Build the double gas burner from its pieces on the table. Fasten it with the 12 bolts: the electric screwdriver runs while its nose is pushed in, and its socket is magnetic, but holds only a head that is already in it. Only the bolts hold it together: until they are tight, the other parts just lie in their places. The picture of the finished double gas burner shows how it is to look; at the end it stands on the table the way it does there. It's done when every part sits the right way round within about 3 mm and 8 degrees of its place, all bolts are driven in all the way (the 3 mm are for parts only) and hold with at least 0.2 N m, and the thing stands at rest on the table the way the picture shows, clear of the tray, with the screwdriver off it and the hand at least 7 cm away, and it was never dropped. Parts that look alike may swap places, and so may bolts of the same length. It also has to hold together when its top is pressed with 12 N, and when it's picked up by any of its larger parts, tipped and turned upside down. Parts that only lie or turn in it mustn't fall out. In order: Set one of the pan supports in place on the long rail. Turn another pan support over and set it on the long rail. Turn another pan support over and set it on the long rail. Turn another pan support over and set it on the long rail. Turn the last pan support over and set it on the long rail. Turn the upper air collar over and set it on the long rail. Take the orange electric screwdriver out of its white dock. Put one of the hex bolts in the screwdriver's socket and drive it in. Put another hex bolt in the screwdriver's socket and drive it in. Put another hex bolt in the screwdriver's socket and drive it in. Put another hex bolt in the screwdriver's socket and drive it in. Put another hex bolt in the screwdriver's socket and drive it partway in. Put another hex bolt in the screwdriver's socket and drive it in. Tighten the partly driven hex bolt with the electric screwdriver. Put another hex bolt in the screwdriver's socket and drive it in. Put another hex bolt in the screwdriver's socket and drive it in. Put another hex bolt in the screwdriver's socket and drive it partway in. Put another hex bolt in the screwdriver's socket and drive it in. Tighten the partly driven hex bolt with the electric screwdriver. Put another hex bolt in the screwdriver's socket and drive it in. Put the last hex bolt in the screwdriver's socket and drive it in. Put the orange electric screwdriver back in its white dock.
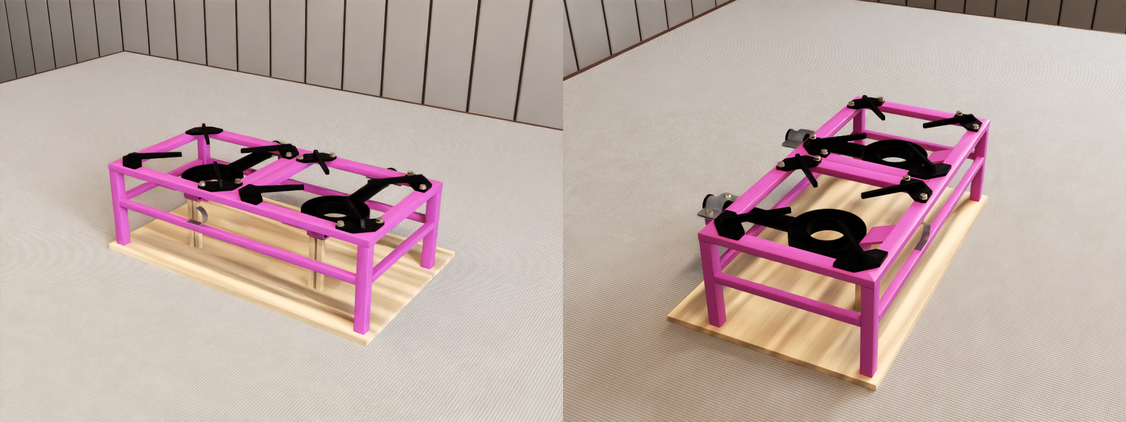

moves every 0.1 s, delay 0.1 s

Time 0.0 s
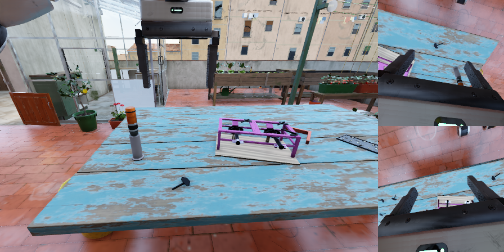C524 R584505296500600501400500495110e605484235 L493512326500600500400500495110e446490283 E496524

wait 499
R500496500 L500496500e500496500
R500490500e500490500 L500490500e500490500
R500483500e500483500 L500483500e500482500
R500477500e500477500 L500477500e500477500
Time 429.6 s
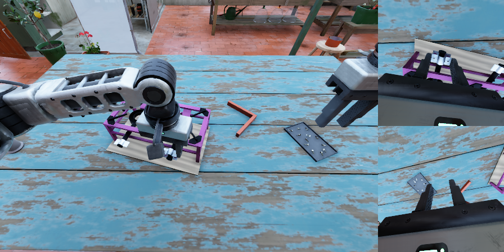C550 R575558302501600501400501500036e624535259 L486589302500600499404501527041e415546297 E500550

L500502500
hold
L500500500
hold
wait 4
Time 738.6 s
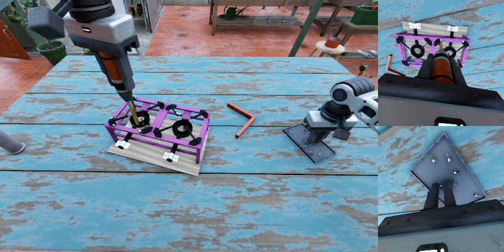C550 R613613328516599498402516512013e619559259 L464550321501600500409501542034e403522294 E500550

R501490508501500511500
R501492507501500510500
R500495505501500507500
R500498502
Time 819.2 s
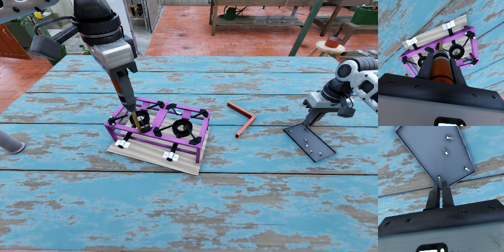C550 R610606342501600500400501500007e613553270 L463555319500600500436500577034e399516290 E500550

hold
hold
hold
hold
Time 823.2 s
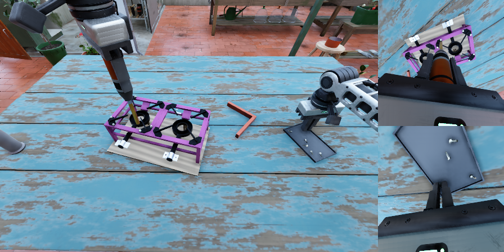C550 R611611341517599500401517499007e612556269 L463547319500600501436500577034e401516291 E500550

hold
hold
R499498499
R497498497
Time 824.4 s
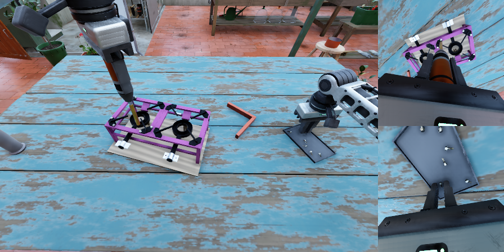C550 R610614340517599500401517499014e613560268 L465550321500600500436500577034e403521294 E500550

hold
hold
hold
Re496507500
hold
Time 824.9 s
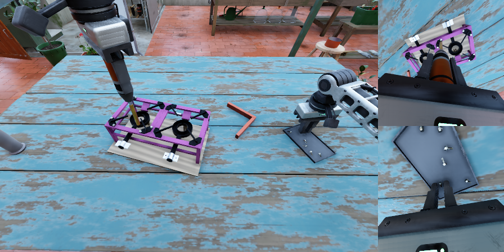C550 R610614340517599500401517499014e613560269 L465550321500600500436500577034e403521294 E500550

hold
hold
hold
R500497500
R500494501500500503500
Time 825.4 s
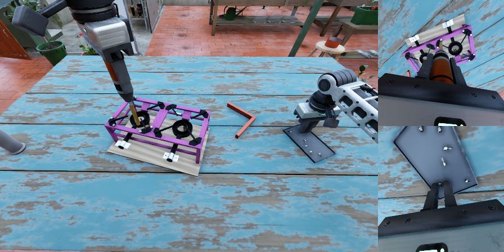C550 R610614340517599500401517499014e612562269 L465550321500600500436500577034e403521294 E500550

R500491503500500508500
R501490504500500510500
R501492504500500510500
R500494503500500507500
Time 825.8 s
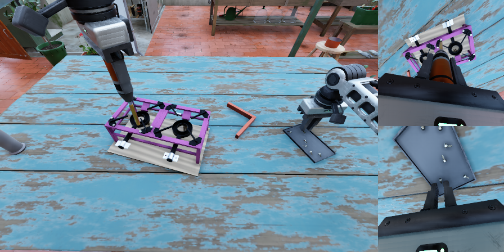C550 R610611341507600500400507499014e612561269 L465550321500600500436500577034e403521294 E500550

hold
R500499500500500501500
R500500500
hold
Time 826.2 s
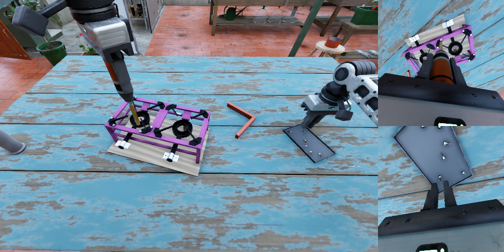C550 R610609342501600500400501499014e612560270 L465550321500600500436500577034e403521294 E500550

Re497504501
hold
hold
hold
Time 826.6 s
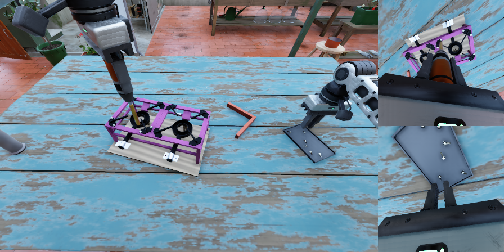C550 R610609342501600500400501499014e611561270 L465550321500600500436500577034e403521294 E500550

hold
hold
hold
R500500500
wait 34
R500500500500500500495
R500502500
R500505500500501500500
R500508500500502500500
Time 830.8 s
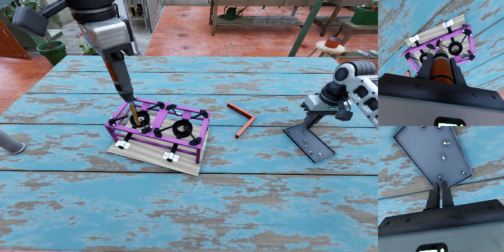C550 R610609342501600500400501499007e611561270 L465550321500600500436500577034e403521294 E500550

R500509500500503500500
R500509500
R500508500
R500506500
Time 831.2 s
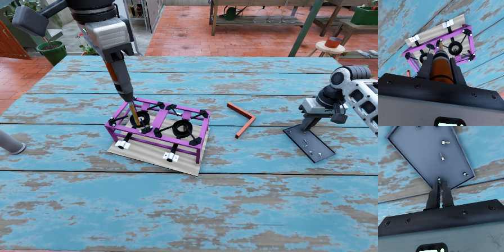C550 R610613342501600500400501503007e611563270 L465550321500600500436500577034e403521294 E500550

R500504499
R500502499
R500501499500500500493
hold
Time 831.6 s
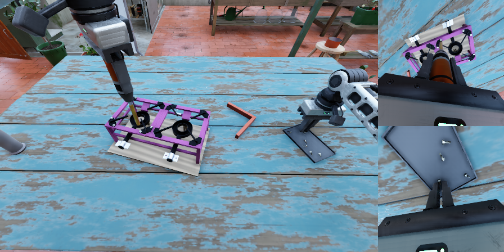C550 R610615342501600500400501503007e611563270 L465550321500600500436500577034e403521294 E500550

hold
hold
hold
hold
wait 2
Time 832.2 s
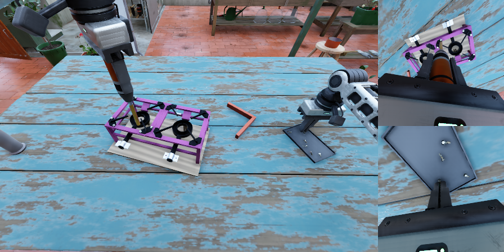C550 R610615342501600500400501503002e611563270 L465550321500600500436500577034e403521294 E500550

hold
Re495507501
hold
hold
hold
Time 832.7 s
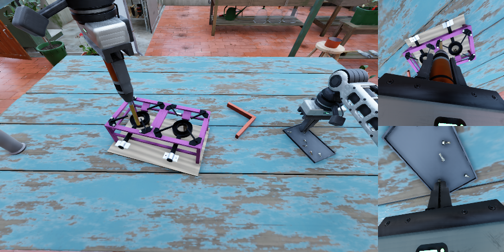C550 R610615342501600500400501503002e609565270 L465550321500600500436500577034e403521294 E500550

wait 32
R500500500 L503499500
R499498500499501500500 L508499500e504492502
R496494499499502502500 L516498499500501500500e508484503
R489489498498505505500 L527498500500502500500e516478506
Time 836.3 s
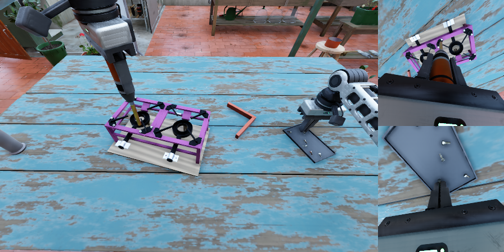C550 R610614342501600499400501503002e609565270 L466550321500600500436500577034e404520294 E500550

R479487495496509509500 L537498501500502500500e525476510
R466486492493513514500 L545497501500502500500e534479513
R455488488491517518500e496502503 L550497501500503500500
R448491486488519520500e500499501 L553497501500503500500
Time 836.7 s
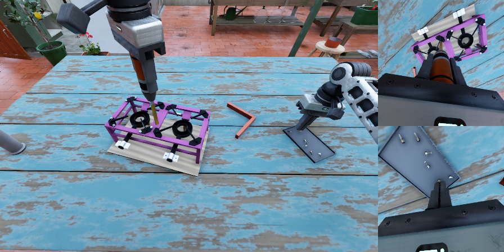C550 R601609339488599494402489516002e608565271 L481550321500600500439500579034e414511298 E500550

R446491486485520521500e502496501 L554497500501503499500
R445491486482521521500e501498502 L553498500501503499500
R445489486480520521500 L551498501500503499500
R444489486479519520500 L549499501500503500500
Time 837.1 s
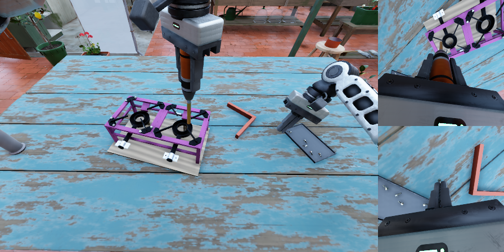C550 R578605334457589483418469548002e608565272 L503549321500600500442500582034e435508304 E500550

R444488486478517519500e487516499 L545500500
R444488486476516519500 L535501500501502500500
R445487486475514519500 L524502500
R445487486474513518500 L512504500500501499500
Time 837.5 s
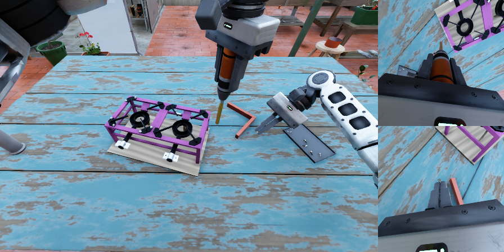C550 R555601328429565473443470577002e603571271 L522549321500600500445500584034e453507304 E500550

R448487488474511516500 L505503499
R455489489476508514500 L501501499
R465491491481505511500
R476493494487503508500
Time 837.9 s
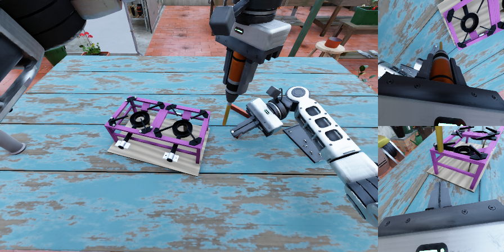C550 R533595322412534467462491592002e594580270 L526551321500600500446500584034e457508304 E500550

R486496496492502505500 L500499500
R494498498496501503500
hold
hold
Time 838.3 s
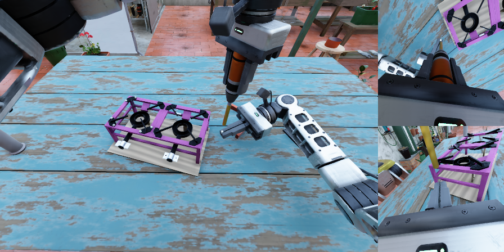C550 R525593321408522466465501594002e591583269 L526551321500600500446500584034e457508304 E500550

hold
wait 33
L500503500
L499510499
L498514498
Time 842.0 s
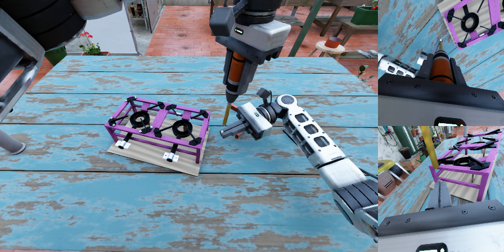C550 R525593321409522466465500594002e591583269 L526551321500600500446500584034e457508304 E500550

L499512498
L499509499
L500507500
L500504500500498500500
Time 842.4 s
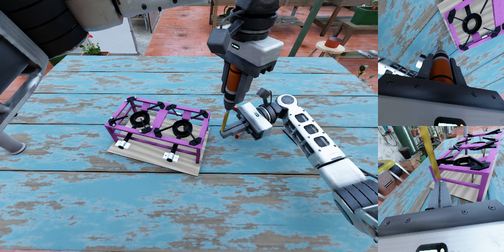C550 R525593321409522466465500594002e591583269 L525557321500600500446500584034e455511305 E500550

L500501500500494500500
R500499500500500500500 L500501500500491500500
L500500500500489500500
L500500500500488500500
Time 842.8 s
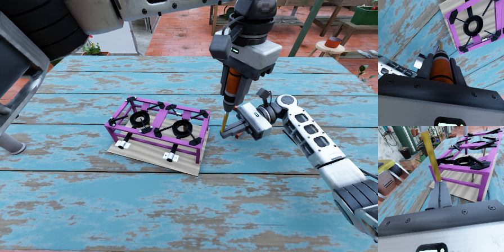C550 R525594321409522466465501594002e591583269 L525558321501600500440500580034e455512305 E500550

L500500500500488500500
L500499500500488500500
L499499500500488500500
L500499500500488500500
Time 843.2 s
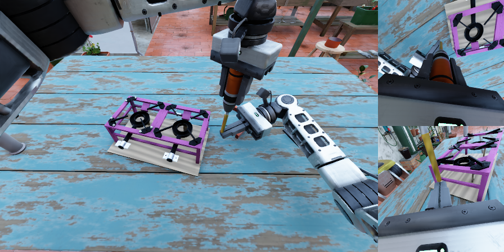C550 R525593321409522466465501594002e591583269 L525558321501600500426501568034e455512305 E500550

L500500500500487500500
L500500499500490501500
L500499499500495500500
hold
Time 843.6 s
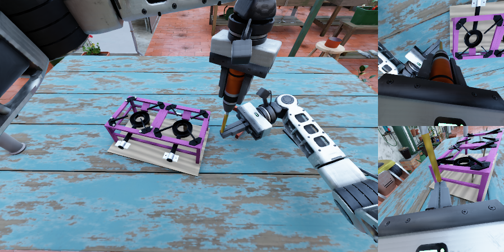C550 R525593321409522466465501594001e591583269 L525558321501600500416500554034e455512305 E500550

L500499500500500500500
hold
Le506535505
hold
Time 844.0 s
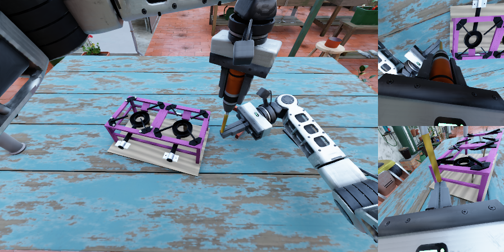C550 R525593321409522466465500594001e591583269 L525558321500600500415500553034e455512305 E500550

R500501500
hold
hold
hold
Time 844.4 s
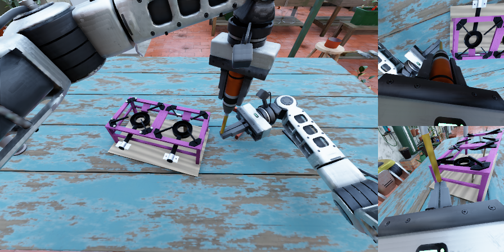C550 R525594321409522466465501594002e590584269 L525559321501600500415501553034e457522306 E500550

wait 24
R500500500500500500514
R500500500500500500511
hold
hold
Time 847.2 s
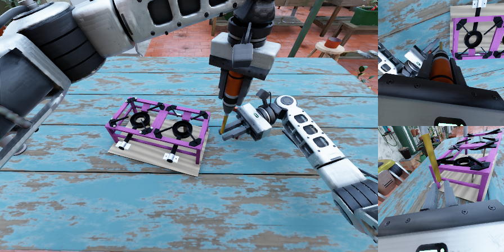C550 R525594321409522466465501594013e590584269 L525559321501600500415500553034e457522306 E500550

hold
R502500501 L499496500
R505499502501500500496 L498493500e498491499
R511499503504499499500 L493487501e493484499
R516500505508498498500 L487481501e487479499
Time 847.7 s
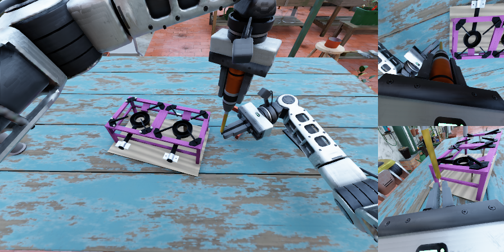C550 R527594321409522466465499594007e591583269 L525557321500600500415500553034e456520306 E500550

R522502507515496496500 L478479502e478475499
R527504508522494494500 L469483502e470479498
R529506508527491493500 L461489503
R529507508531489492500 L456494502e458494497
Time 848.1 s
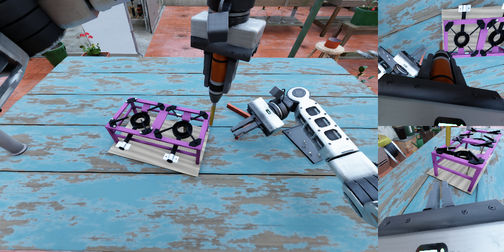C550 R537596324413537467458479588007e594580271 L514551322501600500415500553034e447512306 E500550

R530507508531486491500 L453498502e455490493
R531507508531484490500e517481504 L452500502
R531509509530482490500 L452503504
R532508509529480490500 L452504504
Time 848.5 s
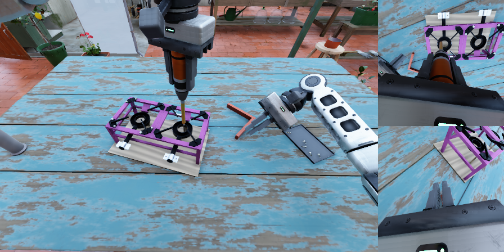C550 R550599328426562472437451560007e600573272 L494550323501600500415501553034e428509303 E500550

R532508508526478489500 L457505503
R532507509525477489500 L466504501
R531507509524476488500 L478505500
R531507509523475487500 L487505500
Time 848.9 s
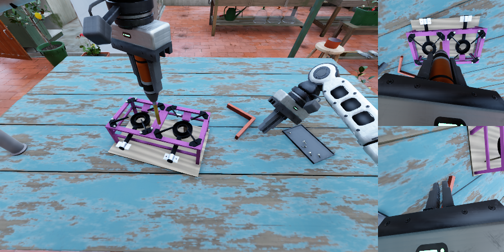C550 R564602332446581479416448515007e605568273 L477553324501600500415500553034e412513298 E500550

R532506509521473487500 L494505500
R533506509518472487500 L499503500e499498499
R533505509516472486500 L501501500
R532505509515471485500
